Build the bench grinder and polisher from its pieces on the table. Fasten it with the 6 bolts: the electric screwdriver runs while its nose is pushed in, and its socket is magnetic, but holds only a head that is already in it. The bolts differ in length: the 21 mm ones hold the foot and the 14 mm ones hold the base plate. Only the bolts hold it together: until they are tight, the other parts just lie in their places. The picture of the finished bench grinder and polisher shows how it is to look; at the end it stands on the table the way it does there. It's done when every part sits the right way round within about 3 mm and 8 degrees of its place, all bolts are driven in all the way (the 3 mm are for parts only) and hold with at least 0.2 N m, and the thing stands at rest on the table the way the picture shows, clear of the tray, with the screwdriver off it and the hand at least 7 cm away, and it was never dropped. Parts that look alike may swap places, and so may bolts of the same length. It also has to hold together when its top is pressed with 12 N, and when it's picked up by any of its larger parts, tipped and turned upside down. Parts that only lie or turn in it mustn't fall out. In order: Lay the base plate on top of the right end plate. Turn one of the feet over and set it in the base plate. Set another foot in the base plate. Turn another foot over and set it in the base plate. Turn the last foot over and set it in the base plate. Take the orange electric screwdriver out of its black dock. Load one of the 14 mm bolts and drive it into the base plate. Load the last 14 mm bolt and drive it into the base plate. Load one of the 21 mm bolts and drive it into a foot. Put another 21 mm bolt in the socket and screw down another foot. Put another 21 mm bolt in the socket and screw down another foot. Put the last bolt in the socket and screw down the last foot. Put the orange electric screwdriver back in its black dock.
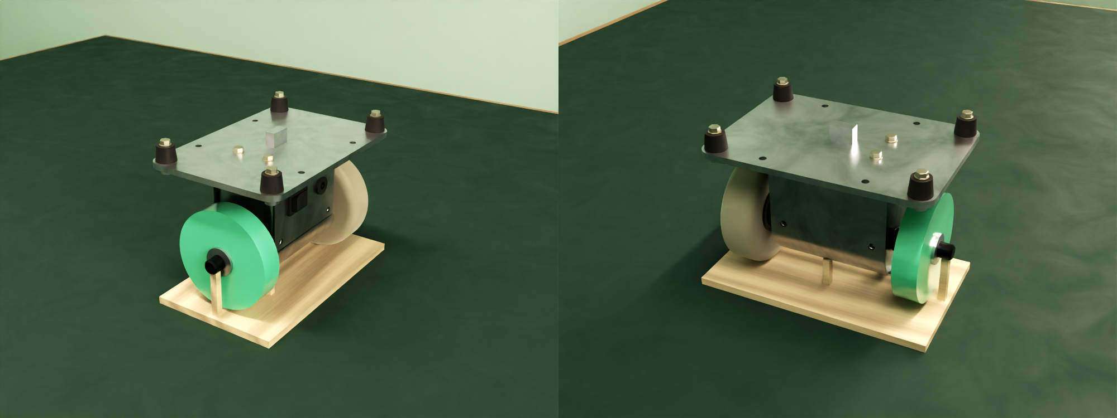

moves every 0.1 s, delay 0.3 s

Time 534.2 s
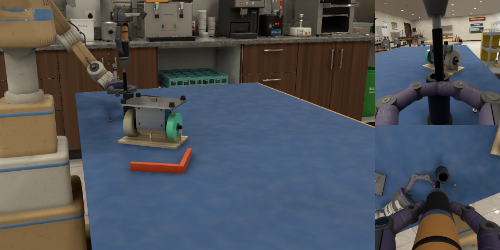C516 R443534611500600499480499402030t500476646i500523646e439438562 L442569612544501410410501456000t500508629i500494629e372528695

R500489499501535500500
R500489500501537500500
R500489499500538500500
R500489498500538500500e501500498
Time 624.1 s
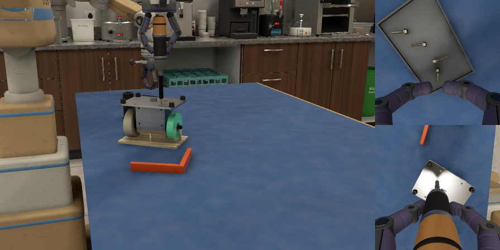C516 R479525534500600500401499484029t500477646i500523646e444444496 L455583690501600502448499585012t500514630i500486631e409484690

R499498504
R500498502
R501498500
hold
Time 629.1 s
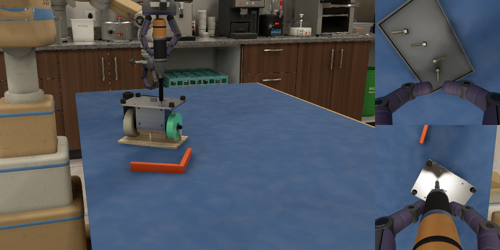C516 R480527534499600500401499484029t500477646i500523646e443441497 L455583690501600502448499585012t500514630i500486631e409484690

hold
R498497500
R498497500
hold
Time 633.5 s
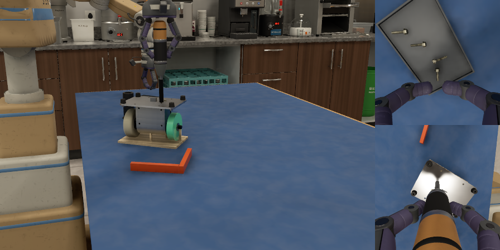C516 R480529534500600500401500484029t500477646i500523646e444442497 L455583690501600502448499585012t500514630i500486631e409485690

R498501500
hold
R498501500
hold
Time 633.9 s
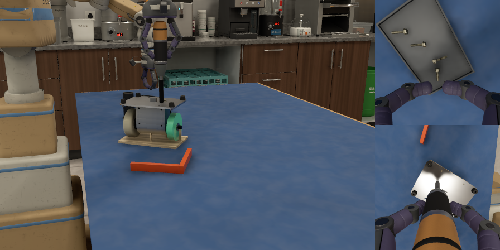C516 R480529534500600500401500484029t500477646i500523646e444443498 L455583690501600502448499585012t500514630i500486631e409485690

R498502500
hold
hold
hold
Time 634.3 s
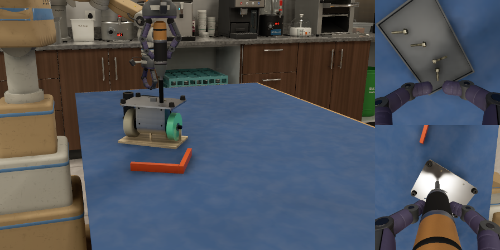C516 R480529534500600500401500484029t500477646i500523646e444443497 L455583690501600502448499585012t500514630i500486631e409485690

hold
hold
hold
R499502500
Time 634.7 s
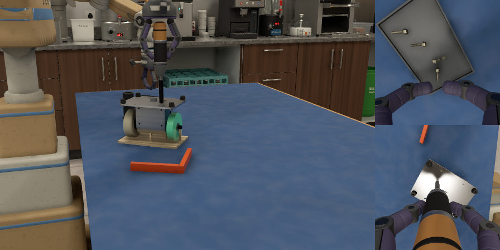C516 R480529534500600500401500484029t500477646i500523646e444443497 L455583690501600502448499585012t500514630i500486631e409485690

hold
R498501500
hold
hold
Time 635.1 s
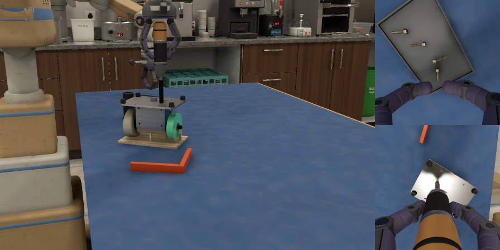C516 R480529534500600500401500484030t500477646i500523646e444443497 L455583690501600502448499585012t500514630i500486631e409485690

hold
hold
R498502500
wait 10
Re509531496
hold
R498502497
hold
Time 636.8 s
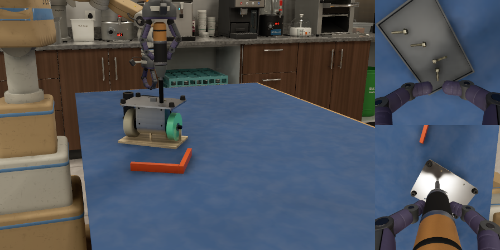C516 R480530534500600500401500484030t500477646i500523646e444443497 L455583690501600502448499585012t500514630i500486631e409485690

hold
hold
hold
Re502498505
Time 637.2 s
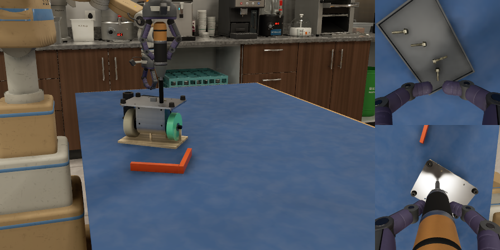C516 R480530534500600500401500484030t500477646i500523646e446450496 L455583690501600502448499585012t500514630i500486631e409485690

R499502500499500500500e502496505
hold
R498502500e501496505
hold
R498502499
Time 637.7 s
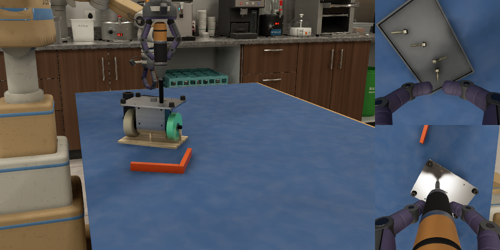C516 R480530534500600499401500484030t500477646i500523646e446449496 L455583690501600502448499585012t500514630i500486631e409485690

R498503499t500519493i500473489
Rt500506498i500490497
Rt500499500i500501500
Rt500497500i500503500
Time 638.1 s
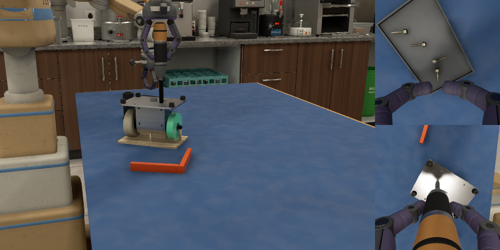C516 R480530535500600499401500484030t500477646i500523646e446448496 L455583690501600502448499585012t500514630i500486631e409485690

Rt500497500i500503500
hold
hold
hold
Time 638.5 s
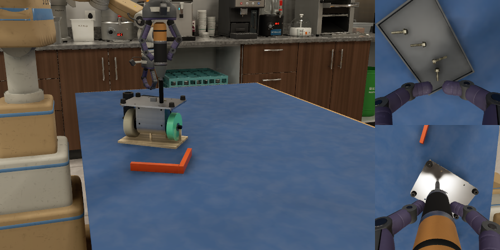C516 R480530534500600499401500484034t500474646i500525646e446448496 L455583690501600502448499585012t500514630i500486631e409485690

Ri500501500
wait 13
Re501497504
hold
hold
hold
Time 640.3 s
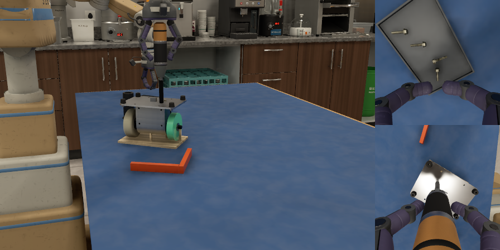C516 R480530534500600499401500484038t500472646i500527646e446448496 L455583690501600502448499585012t500514630i500486631e409485690

Rt500505500i500496500
hold
Rt500505500i500496500
Rt500502499i500499500
Rt500511497i500486496
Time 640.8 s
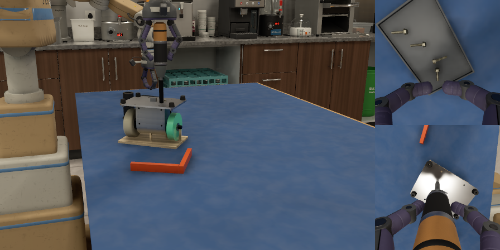C516 R480530534500600499401500484035t500474646i500526646e445447497 L455583690501600502448499585012t500514630i500486631e409485690

Rt500519493i500473490
Rt500525490i500466485
hold
Rt500525490i500467485
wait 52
R498501499
R498499499 L498500500
R498496499e500493505 L498503500
R498494499 L498511500500501500500
R498492500i500466484 L498518500
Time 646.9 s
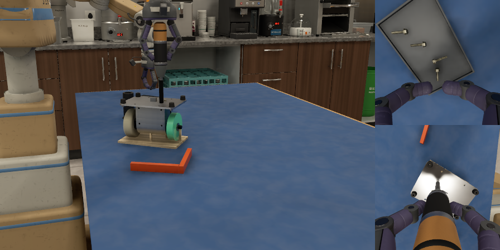C516 R480530534500600499401500484030t500477646i500523646e445447496 L455583690501600502448499585012t500514630i500486631e409485690

R499491500e500492507 L498519500500501500500
R499490501 L498514499500501499500
R498492501499500500500e500492508 L498507499
R497493501 L497503500
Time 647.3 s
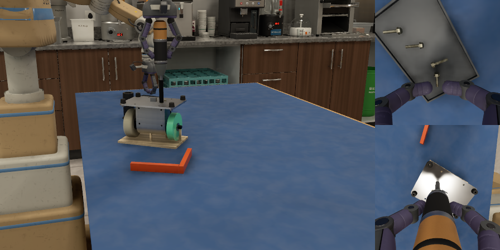C516 R480529534500600499401500484030t500477646i500523646e444445497 L455588690500600501449499586012t500514630i500486631e409489686

R497492504
R495490508
R490489518e502492512
R485489529
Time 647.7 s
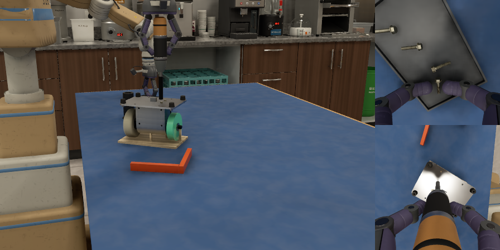C516 R480526534500600498401499484030t500477646i500523646e444441498 L455593690501600501449499586012t500514630i500486631e409494681

R481490537e503488524
R479491541e502486527
R478489542
R478488542501500500500
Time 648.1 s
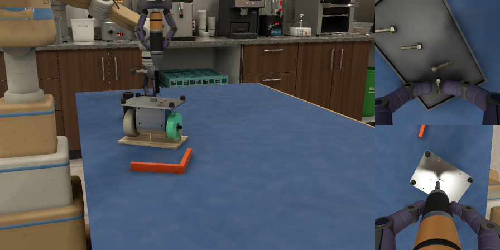C516 R476523543500600498401500484030t500477646i500523646e444438502 L455593690501600502449499586012t500514630i500486631e409494681

R479491540
R479495540
R480498539e502497534
R480499540
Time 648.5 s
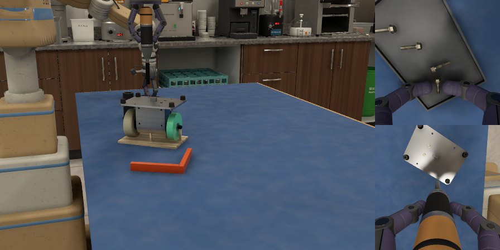C516 R467519561500600498401500485030t500477646i500523646e445434513 L455593690501600501449499586012t500514630i500486631e409494681

R479497541
R479497540
R480499539
R480502540501500500500
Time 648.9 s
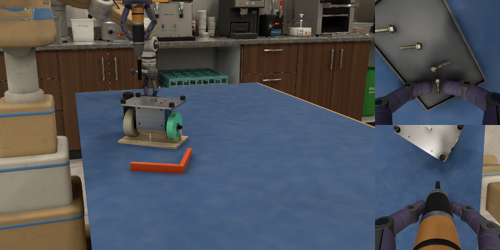C516 R459519578500600498401500484030t500477646i500523646e446432527 L455593690501600501449499586012t500514630i500486631e409494681

R479504540
R478506539
R479506537
R483505532e488506532
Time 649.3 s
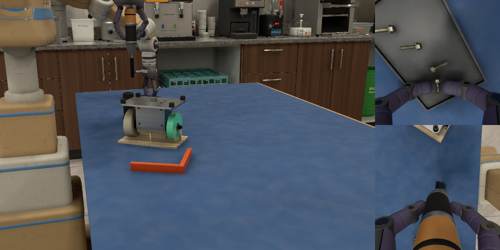C516 R451520595500600498401500485030t500477646i500523646e444433543 L455593690501600501449499586012t500514630i500486631e409494681

R489502521
R495500509
R498498501
hold
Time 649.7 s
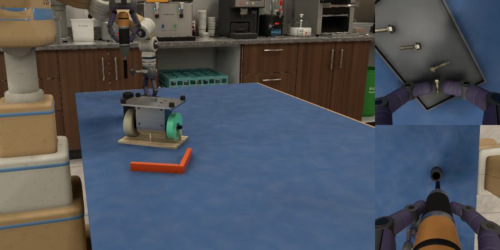C516 R443524610500600498401500485030t500477646i500523646e440436558 L455593690501600501449499586012t500514630i500486631e409494681

hold
hold
hold
hold
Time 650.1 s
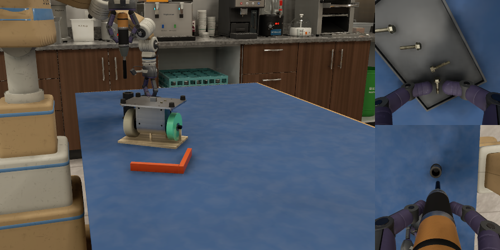C516 R443524612500600499401500485030t500477646i500523646e439437560 L455593690501600501449499586012t500514630i500486631e409494681

hold
L497498498
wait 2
Lt500496500i500505500
hold
L497498499t500496500i500505500
Lt500496500i500505500
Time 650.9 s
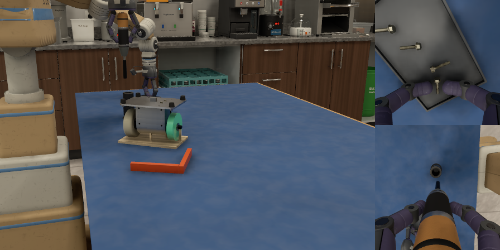C516 R443524612500600499401500484030t500477646i500523646e439436560 L455593690501600501449499586012t500514630i500486631e409494681

Li500505500
Lt500497500
Lt500500499i500502498
Lt500499498i500504497
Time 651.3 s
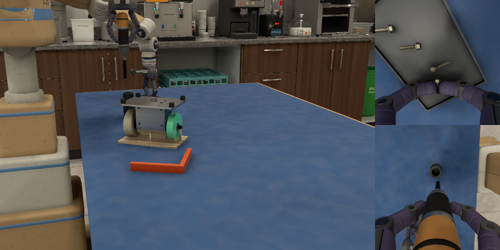C516 R443524612500600499401500485030t500477646i500523646e439436560 L455593690501600501449499586001t500509630i500492630e409494681

hold
Lt500497498i500505498
Lt500497499
hold
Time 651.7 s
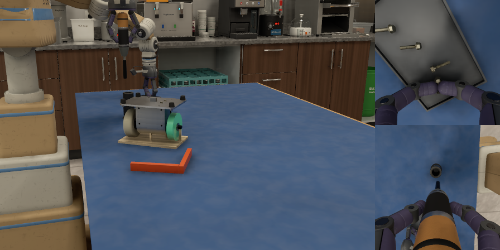C516 R443524612500600499401500485030t500477646i500523646e439437560 L455593690501600501449499586000t500509630i500493630e409494681

hold
Lt500496498i500506497
hold
Lt500495498i500507496
Lt500495497i500508495
Li500509495
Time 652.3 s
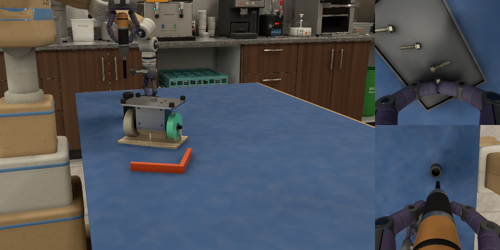C516 R443524612500600499401500484030t500477646i500523646e439436560 L455593690501600501449499586000t500508629i500494630e409494681

Lt500495497
hold
hold
Le500509487
hold
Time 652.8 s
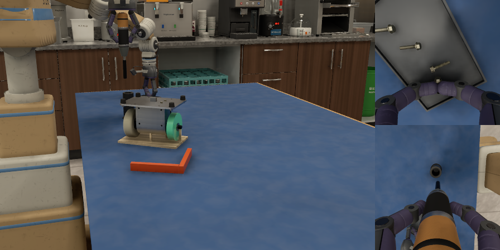C516 R443524612500600499401500485030t500477646i500523646e439436560 L455593690501600501449499586000t500508629i500494630e409494681

L496497498
L496493499
L497490500
L497489500
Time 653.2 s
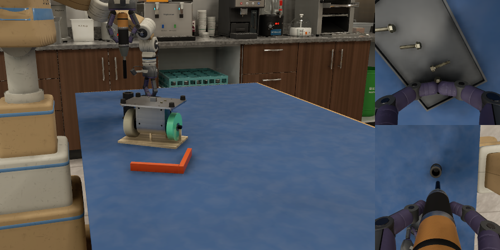C516 R443524612500600499401500485030t500477646i500523646e439436560 L456593690501600501449499586000t500508629i500494630e409496678

L497489499
L496489499
L497490499
hold
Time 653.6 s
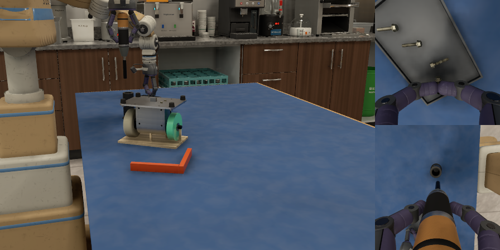C516 R443524612500600499401500484030t500477646i500523646e439436560 L456590691501600502449499586000t500508629i500494630e409493681

hold
hold
hold
hold
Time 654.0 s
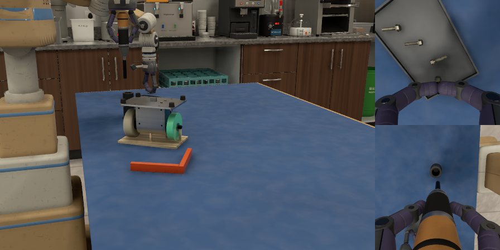C516 R443524612500600499401500485030t500477646i500523646e439436560 L456588691501600501449499586000t500508629i500494630e409491684

L497497498
hold
hold
hold
Li500509494
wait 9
L496496499
L495490498
L495482498
L491476494
L482473489
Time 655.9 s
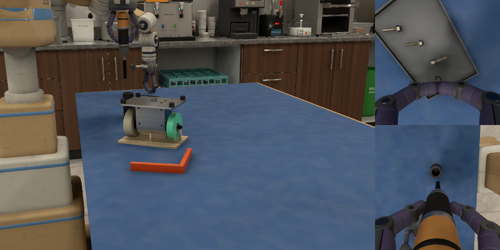C516 R443524612500600499401500484030t500477646i500523646e439436560 L456587690501600501449499586000t500508629i500494630e409491685

L473472485
L464473480
L458477478e484487526
L455482478e487486520
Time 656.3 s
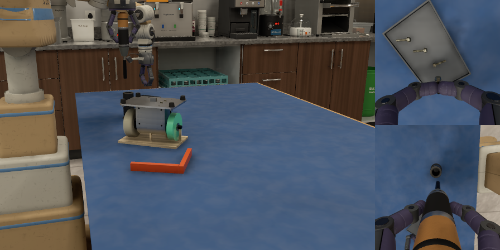C516 R443524612500600499401500484030t500477646i500523646e439436560 L451578687502600502449499586000t500508629i500494630e406484696

L455487477498499501500e489486515
L459492474497497500500
L469495471492492498500
L484499470486486496500
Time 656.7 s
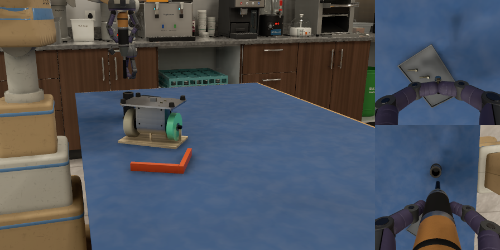C516 R442524612500600499401500485030t500477646i500523646e439436560 L434569679503600502449500586000t500508629i500494630e398478709

L497500469480482496500
L504501468476479496500
L507502467474478496500
L507502468474478497500
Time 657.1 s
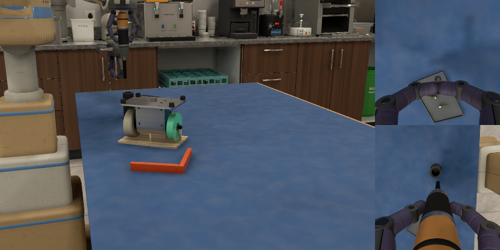C516 R443524612500600499401500484030t500477646i500523646e439436560 L424568666508599488438514577000t500508629i500494630e392479715

L507501469473479498500
L507501468471480500500
L508501469470481501500
L508501471470482503500
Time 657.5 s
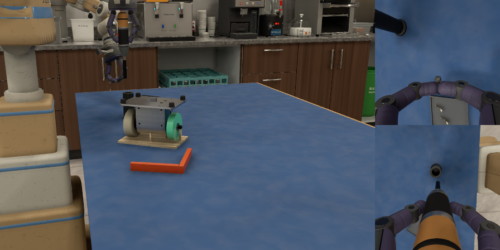C516 R443524612500600499401500485030t500477646i500523646e439436560 L427569652521589459419539544000t500508629i500494630e381488720

L508502473470484504500
L508504472469486505500e489532490
L509504470468487506500
L509502469468489507500
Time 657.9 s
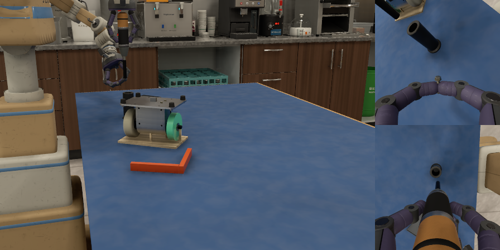C516 R443524612500600499401500485030t500477646i500523646e439436560 L431568639532567433411546502000t500508629i500494630e372499721

Rt500524490 L509501469468491508500
L508502469468493509500
L507503470471495508500
L506502475476496507500
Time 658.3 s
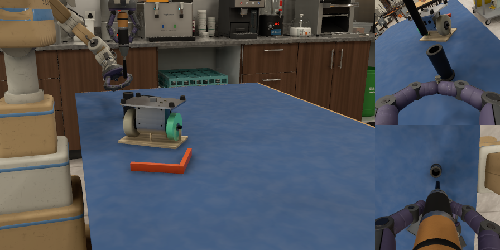C516 R443524612500600499401500485030t500477646i500523646e439437560 L436568627540535416410529469000t500508629i500494630e368513715

L504501481483498505500
L502500489491499502500
L502499495
L502499496
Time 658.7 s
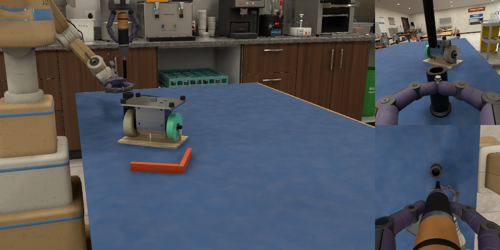C516 R443524612500600499401500485030t500477646i500523646e439437560 L439569617543508410410506457000t500508629i500495630e368526700

L503499494
L504498491
L504498491
L502498494
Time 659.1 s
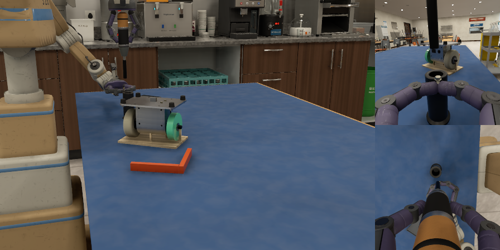C516 R443524612500600499401500485030t500477646i500523646e439437560 L440569613544501410410501456000t500508629i500495630e369529695

L500499496
L500498497
L500498498
L501499498
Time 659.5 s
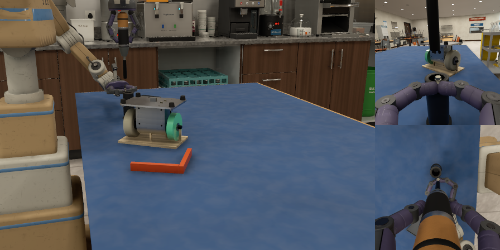C516 R443524612500600499401500485030t500477646i500523646e439437560 L442569611544501410410501456000t500508629i500495630e370530693

Lt500495498
hold
hold
hold
hold
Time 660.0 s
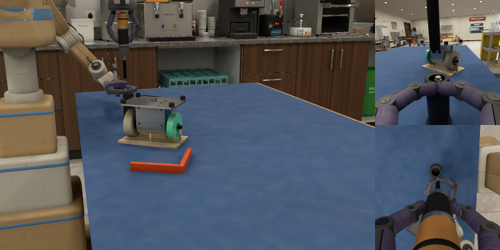C516 R442524612500600499401500484030t500477646i500523646e439437560 L442569611544501410410501456000t500508629i500495630e371530692

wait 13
R499499499
R499501498
R499505497
R499510496
R499513497
R499512497
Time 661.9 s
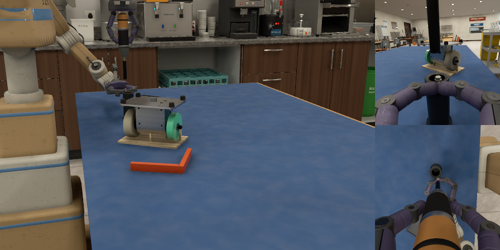C516 R443525612500600499401500484030t500477646i500523646e439437560 L442569611544501410410501456000t500508629i500495630e371530692

R498508498
R498503498 L500498497
R498500498
Li500509494
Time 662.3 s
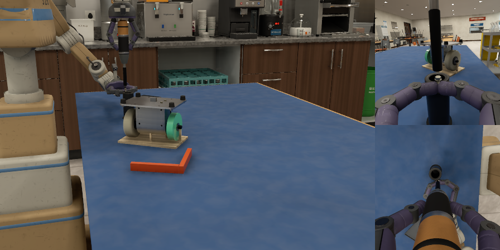C516 R442531611500600499401500484030t500477646i500523646e441441560 L442569611544501410410501456000t500508629i500495630e371530692

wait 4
R500498499
hold
hold
hold
